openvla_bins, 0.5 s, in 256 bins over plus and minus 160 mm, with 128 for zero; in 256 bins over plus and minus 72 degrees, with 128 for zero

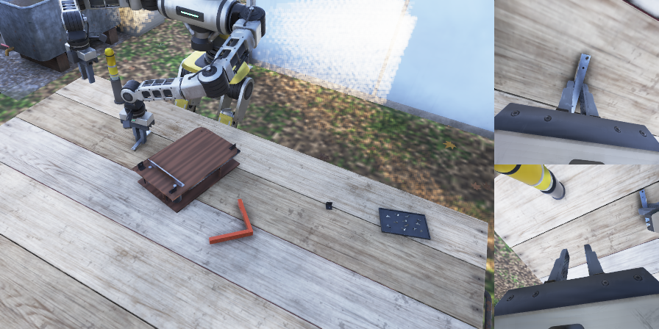R -581 -318 1337, -6 72 69, 79 46 -41, 30. L -397 -95 1367, -6 71 70, -94 -27 20, 14. Base. Camera 921, 6 -71 -70

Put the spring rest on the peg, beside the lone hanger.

128 128 128 128 128 128 69 129 123 123 128 128 128 24 128 128 128
